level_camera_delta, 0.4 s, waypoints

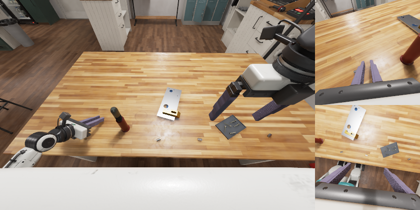R 240 284 158, 0 100 1, 100 0 0, 128. L -337 548 285, 26 67 69, 93 0 -36, 20. Base. Head 0 55. Camera 577, 0 82 57, 100 0 0

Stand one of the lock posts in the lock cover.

R500500500500500500500 L454481418500554500500 B500500500
